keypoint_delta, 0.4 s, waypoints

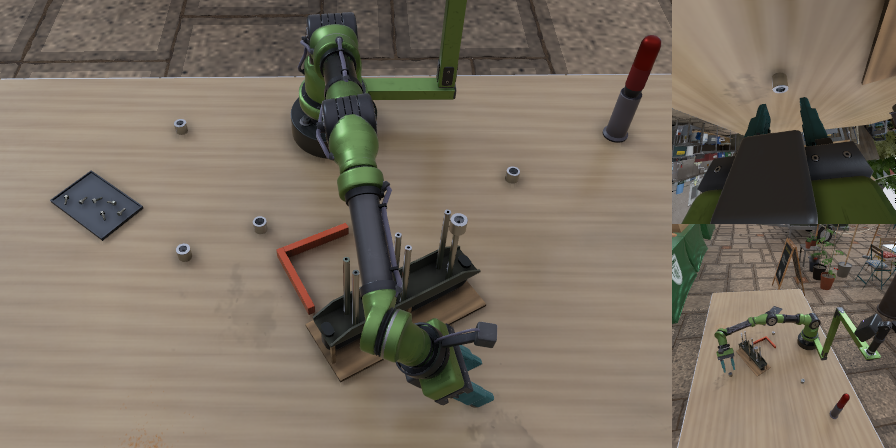R 178 894 443, 61 79 10, -17 1 99, 44. Camera 956, -1 78 63, 100 2 0

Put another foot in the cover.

R501538498
